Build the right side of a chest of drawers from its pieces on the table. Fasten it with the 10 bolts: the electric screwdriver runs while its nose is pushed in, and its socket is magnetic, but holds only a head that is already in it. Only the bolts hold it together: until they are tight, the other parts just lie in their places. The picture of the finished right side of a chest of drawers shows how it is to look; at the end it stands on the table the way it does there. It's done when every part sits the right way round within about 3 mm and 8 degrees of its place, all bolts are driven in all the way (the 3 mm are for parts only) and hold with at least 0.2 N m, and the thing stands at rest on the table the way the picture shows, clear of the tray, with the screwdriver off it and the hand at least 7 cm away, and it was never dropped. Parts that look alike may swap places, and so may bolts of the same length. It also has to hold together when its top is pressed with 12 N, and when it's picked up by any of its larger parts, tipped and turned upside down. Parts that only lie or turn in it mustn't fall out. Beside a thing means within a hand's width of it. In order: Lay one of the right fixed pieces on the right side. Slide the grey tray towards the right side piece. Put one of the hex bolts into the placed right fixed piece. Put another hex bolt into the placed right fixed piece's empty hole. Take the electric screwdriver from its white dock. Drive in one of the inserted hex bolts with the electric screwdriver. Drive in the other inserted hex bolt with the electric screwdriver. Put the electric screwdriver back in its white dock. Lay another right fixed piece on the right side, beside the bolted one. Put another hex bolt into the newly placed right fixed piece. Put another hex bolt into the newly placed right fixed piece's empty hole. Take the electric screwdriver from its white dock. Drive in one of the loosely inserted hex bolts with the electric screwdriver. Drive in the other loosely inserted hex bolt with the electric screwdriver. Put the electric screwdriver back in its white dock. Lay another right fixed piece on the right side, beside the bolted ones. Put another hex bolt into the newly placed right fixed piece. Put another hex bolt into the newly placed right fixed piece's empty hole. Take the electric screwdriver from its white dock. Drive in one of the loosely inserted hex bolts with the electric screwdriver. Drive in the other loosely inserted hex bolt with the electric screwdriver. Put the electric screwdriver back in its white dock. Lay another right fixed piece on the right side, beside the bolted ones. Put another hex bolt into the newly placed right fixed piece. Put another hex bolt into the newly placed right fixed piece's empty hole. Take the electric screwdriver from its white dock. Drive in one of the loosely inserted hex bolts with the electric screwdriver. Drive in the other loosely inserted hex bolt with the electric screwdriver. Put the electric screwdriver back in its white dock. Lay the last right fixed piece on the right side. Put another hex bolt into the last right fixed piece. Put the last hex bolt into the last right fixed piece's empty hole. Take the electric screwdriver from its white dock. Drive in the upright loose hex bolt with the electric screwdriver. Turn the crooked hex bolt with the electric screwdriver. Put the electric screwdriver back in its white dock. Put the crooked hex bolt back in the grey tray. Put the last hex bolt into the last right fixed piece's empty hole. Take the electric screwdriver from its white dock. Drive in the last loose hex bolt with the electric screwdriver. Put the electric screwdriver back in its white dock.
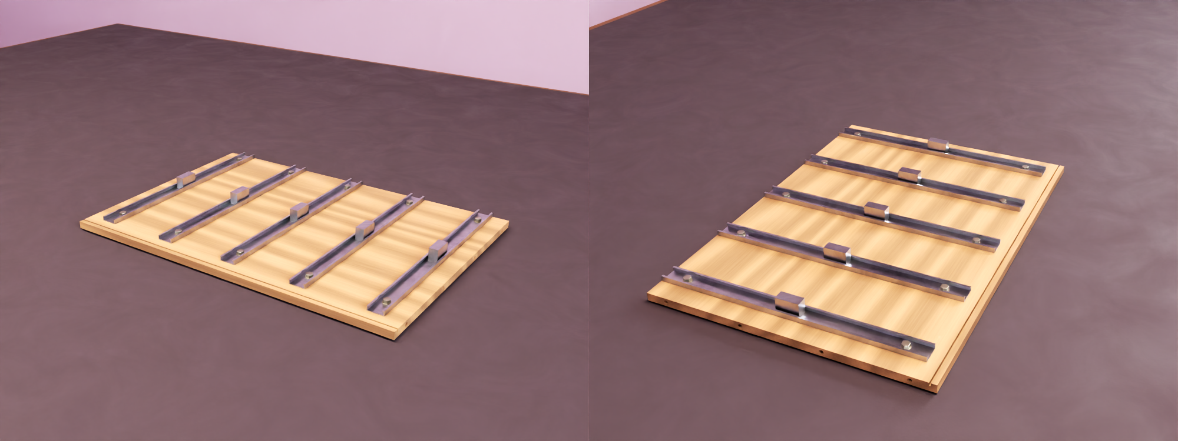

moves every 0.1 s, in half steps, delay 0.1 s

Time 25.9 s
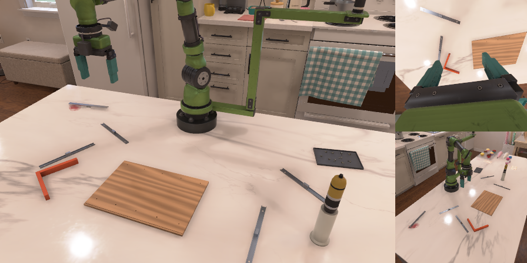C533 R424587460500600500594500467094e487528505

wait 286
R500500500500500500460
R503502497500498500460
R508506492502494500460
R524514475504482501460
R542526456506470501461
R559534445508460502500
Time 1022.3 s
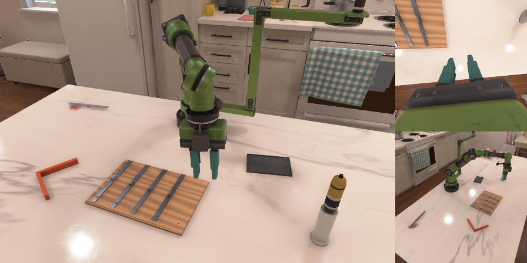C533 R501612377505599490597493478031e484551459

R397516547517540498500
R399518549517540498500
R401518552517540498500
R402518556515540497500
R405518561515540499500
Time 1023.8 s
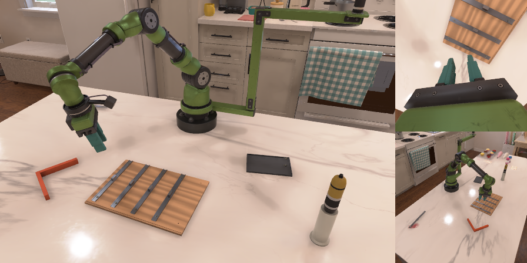C533 R426625427520597515517512402031e458548479

R428516585508542500500
R429516589508542500500
R433518592506544501500
R437518593505544503500
R441516589506542501500
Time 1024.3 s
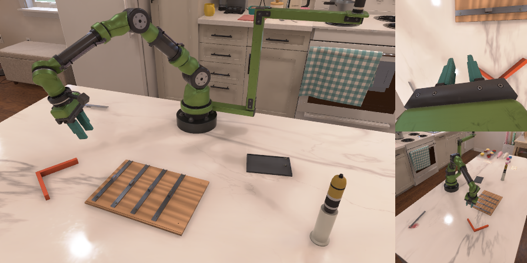C533 R407629451526596512477519404031e451549488

R443514590506542501500
R444514594505542503500
R448516597507542506500
R452518596505542505500e486510517
R456518597505542505500e487512503
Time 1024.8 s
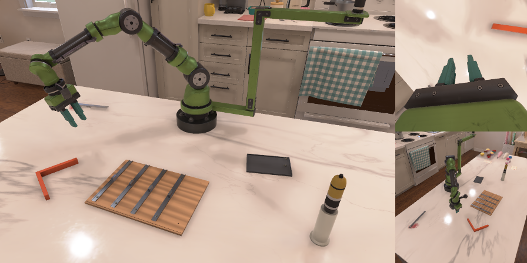C533 R392634476527596507441522422031e444551497

R458518597505542507500e485514505
R462520598505542507500e482516506
R463518602505542507500e482520506
R467516603504542509500e481520510
R472516607506542511500e481522510
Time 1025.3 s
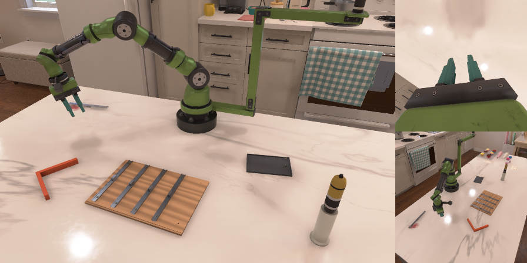C533 R381639503523597500414521453031e440556499

R476518609506540511500e478526507
R476518609506540511500e474534507
R478518610506542511500e471540510
R484520609505540513500e471542512
R489522608505538515500e473544510
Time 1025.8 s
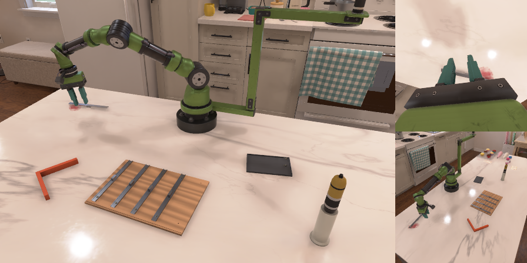C533 R374643532513599497401513491031e433564501

R494524603507536514500e473550510
R498526585506530511500e477546511
R500532557504520509500
R501530535503512507500e487530503
R501522515
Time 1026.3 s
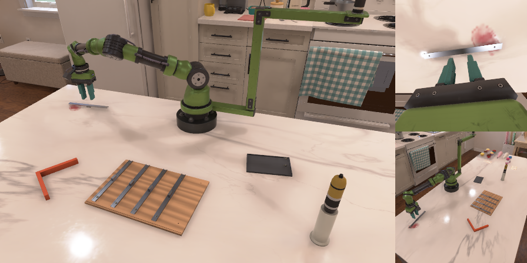C533 R372649555502600499402502519031e427576505

R500512502
hold
hold
hold
hold
hold
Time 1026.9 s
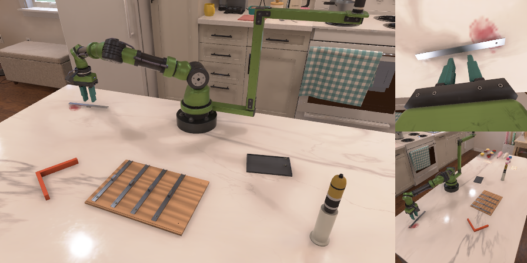C533 R372654558500600500403500522031e426579505

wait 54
R502502500
R502506498
R502512498
R502518498e495514493
R502520498
R502516498
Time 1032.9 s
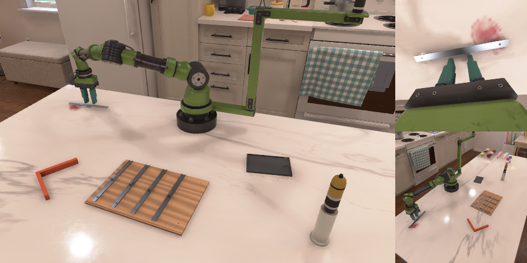C533 R373656558500600500402500522031e425580504

R500510498
R499504496
R499498494
R499494494
R497494493
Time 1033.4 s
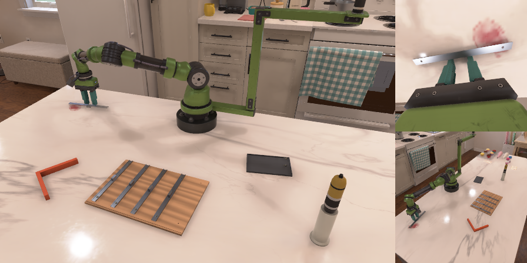C533 R373658557500600500403500522031e425581503

R498494491
R498494491
R498496491
R497500487
R496502483
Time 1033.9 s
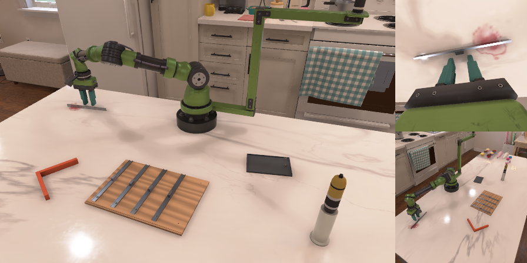C533 R372657555500600500403500522031e426580502

R496502479
R495502474
R495500476
R496500479
R496498483
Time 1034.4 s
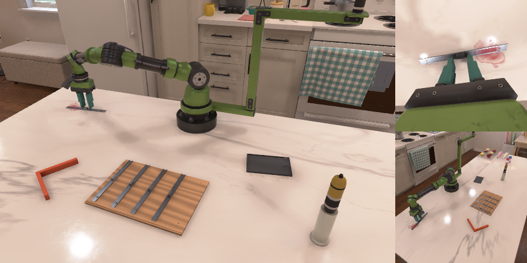C533 R371657549500600500402500522031e426580498

R497498487
R498498491
hold
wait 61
R498502500
R498504500
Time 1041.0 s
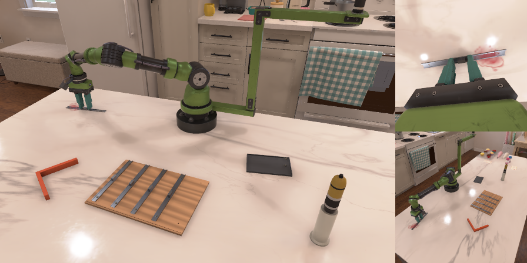C533 R370657546500600500403500522031e427580496

R498504500
R498502498
hold
R500502500500500500469
hold
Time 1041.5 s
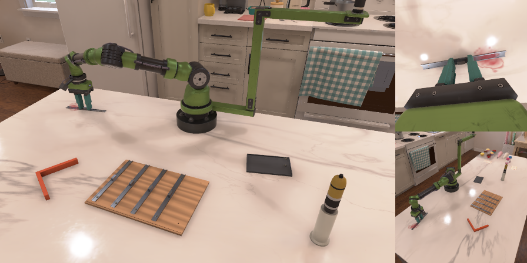C533 R370657546500600500403500522031e427580496

R500500500
hold
hold
hold
hold
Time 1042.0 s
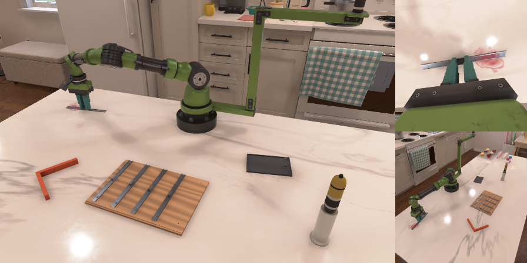C533 R370657546500600500403500522017e427581496

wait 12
R500496500
R500492500
R501482494500496498500
R502468482498490498500
R508462457497478495500
R514464429495466493500
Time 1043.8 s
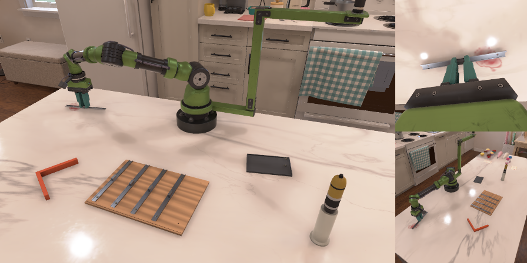C533 R370653544501600500402501519017e428578496

R518470410496456491500
R521478402494448489500e528474455
R527486397495442487500
R531490394492442488500
R536494393492442490500
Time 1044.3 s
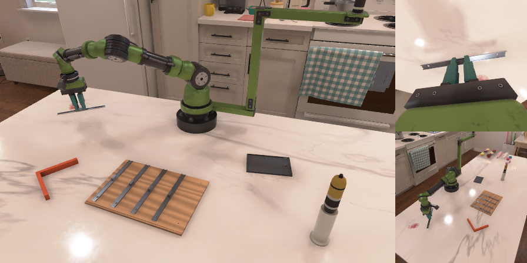C533 R375646521510599498403509476017e435570485

R538498394492440490500
R541498398492440490500
R544496403492440490500
R546498404492438492500
R548502404492438492500
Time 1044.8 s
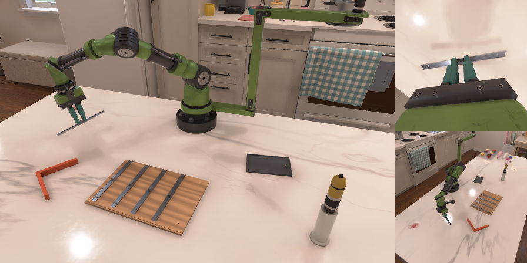C533 R386645493520598499433513427017e446562475

R551504407492436492500e537488469
R555504408492436492500
R559506411492436492500
R562508413489436494500
R566510416489434494500
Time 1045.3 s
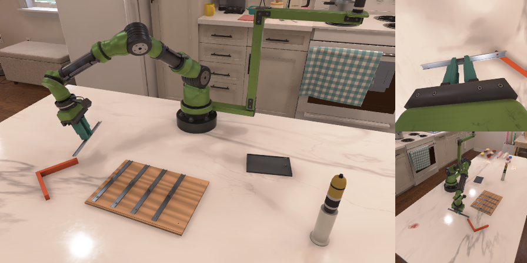C533 R401646467525597505487509401017e456558468

R567510419489432495500
R571508421489432495500
R570502423491432496500
R574498424491432494500
R580494425489432495500
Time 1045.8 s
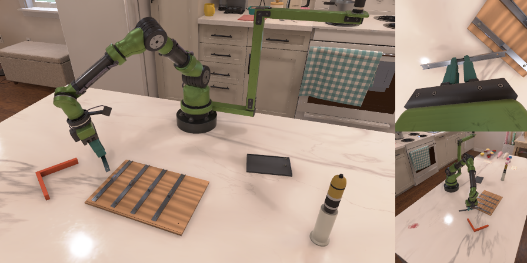C533 R419648445524596512549499413017e467553464

R583494428489430495500
R583494432489430495500e544486493
R582494436488430497500
R581496440486430497500
R580496444488430497500
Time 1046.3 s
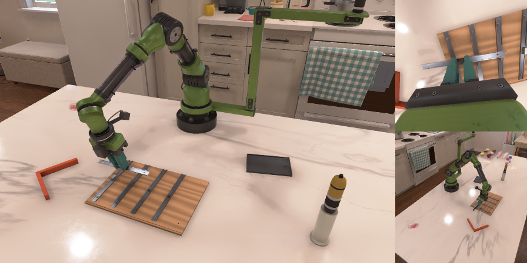C533 R441647426518597516592490462017e479549462

R581494446488430497500
R585496449488430499500
R586500453486432499500
R588504456486432499500
R585508457488430499500
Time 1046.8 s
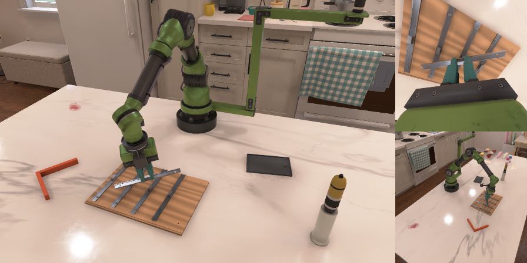C533 R464646412509599514595488529017e488547463

R584508461487430501500
R583506465485430501500
R578506470485434501500
R571506475487442501500
R553512481491458502500
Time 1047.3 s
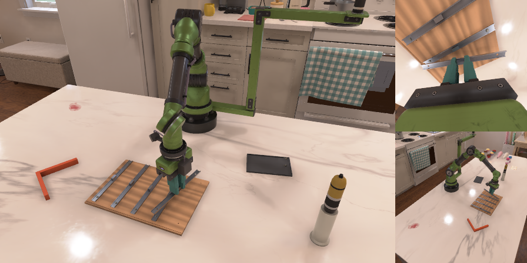C533 R487648402502600505557495582017e494546463

R531522488496474501500
R511522494498488500500
R502516498498496500500
R500508500e509502498
hold
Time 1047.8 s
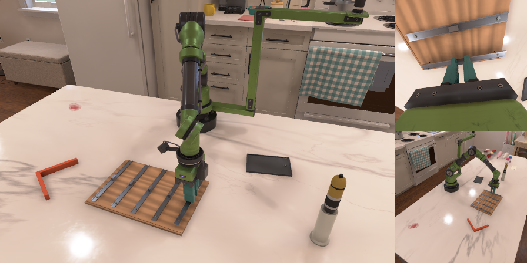C533 R494653399500600500537500593017e496548461

R500500500
hold
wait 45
R496504499502500502500
R494508499
R496510499
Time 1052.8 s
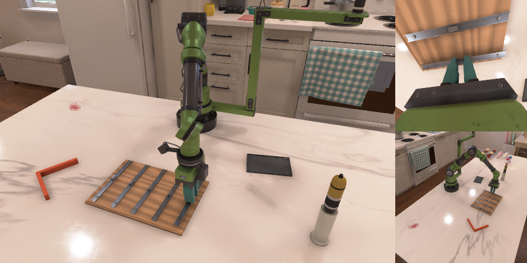C533 R494653399500600500537500593017e498548460

R498508500
R500506500
R500504500
hold
R500502500
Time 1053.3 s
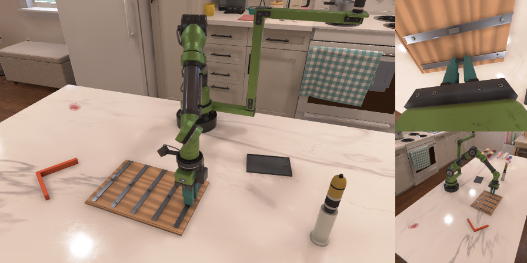C533 R494655399499600501537500593017e498549459

hold
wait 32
R500500502500500500515
R500500502500500500513
R500500500
hold
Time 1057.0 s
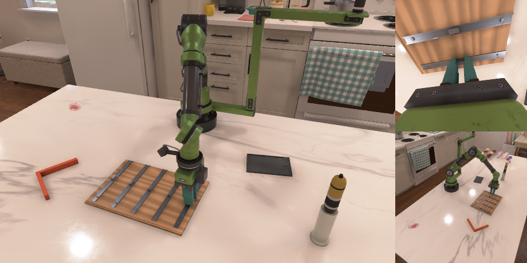C533 R494655399499600500537500593025e498549459

hold
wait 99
R500496500
R502490500500498500500
R506480501500496500500
R517476506502486500500
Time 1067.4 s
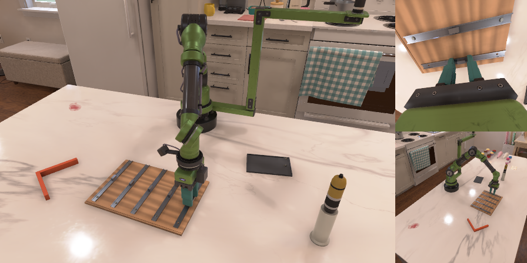C533 R494654399499600500537500593030e498548460

R534478512504468499500
R553486518507452497481
R567494521509438498500
R576498525509428498500
R578498527507426497500
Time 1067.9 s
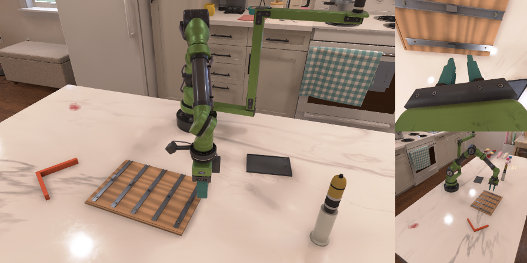C533 R505650403500600505503495600030e500546462

R575498531505428497500
R573500532505428495500
R572500534505426495500
R572498536505426495500
R572496536503426495500
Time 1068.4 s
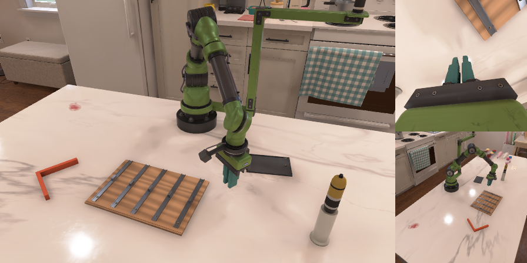C533 R523650410498600509444491582011e503545464

R569498538503428495500
R569498540501428494500
R571498540501426494500
R569498540499426494500
R566498543499428494500
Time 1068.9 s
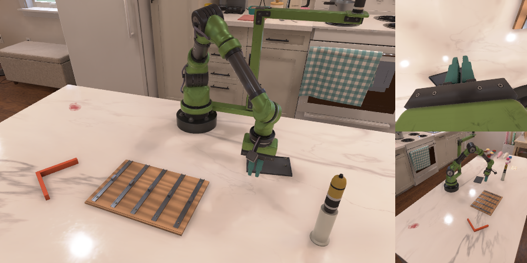C533 R544649422496600509402494520011e508545465

R564496545497428493500e520494513
R561496546497426493500
R559496548495428493500
R557500547495430493500
R550506544495438495500e500508490
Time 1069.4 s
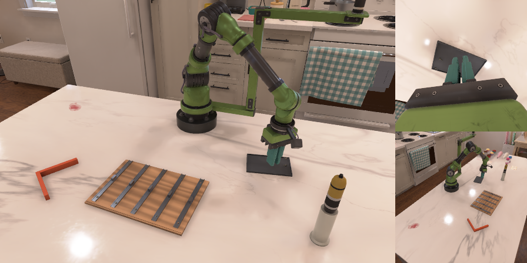C533 R561648434497600504412499453011e512544467

R538514533497454495500e493518476
R522518519497472495500
R510516508498486498500
R503510503
R500506500
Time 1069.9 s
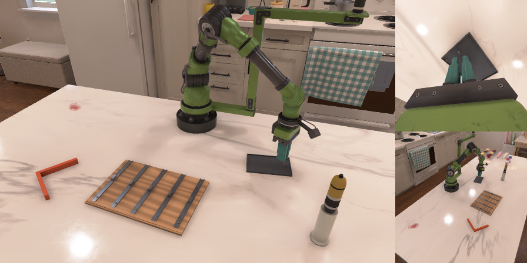C533 R570651441500600500436500423011e513546464

hold
R498500500
hold
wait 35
R502504500
R504512499500496500500
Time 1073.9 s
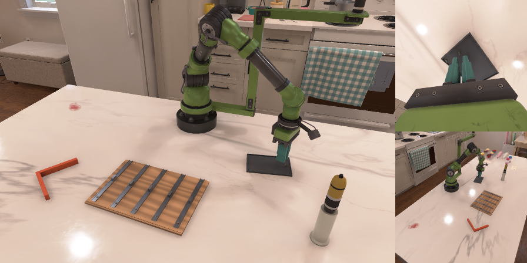C533 R570652441500600500436500423011e513547464

R506518499
R506524499500496500500
R504522499
R504514499
R502508498
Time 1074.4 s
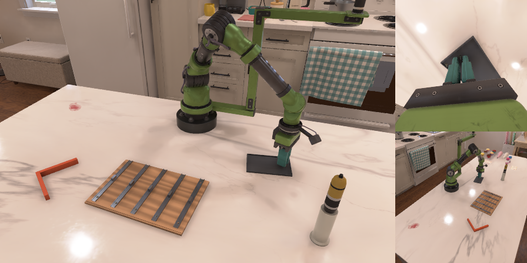C533 R571657441500600500438500421011e515549461

hold
hold
R500500500500500500489
hold
hold
hold
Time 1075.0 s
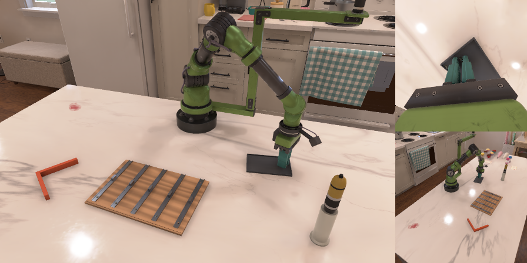C533 R572658441500600500438500421007e516550461

hold
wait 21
R498498502500504500500
R494494501500508500500
R483494502500522500500
R474498507500536500500
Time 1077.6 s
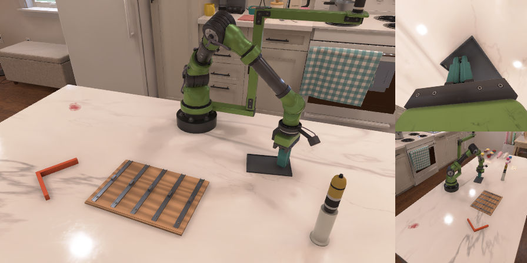C533 R571657441500600500434500425006e515549461

R478502505500532500500
R491504504500516500515
R498504502500506500505
hold
hold
